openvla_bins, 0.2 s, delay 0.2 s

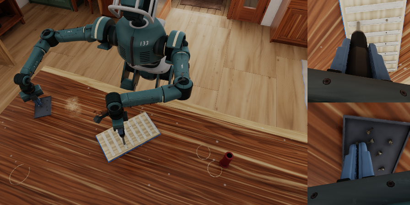R -701 5 1332, 0 60 80, 82 -46 35, 3. L -161 126 1045, 1 62 78, -20 -77 61, 28. Base. Camera 1072, -1 -61 -80

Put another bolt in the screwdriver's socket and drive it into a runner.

128 128 128 128 128 128 0 128 128 128 128 128 128 0 128 128 128
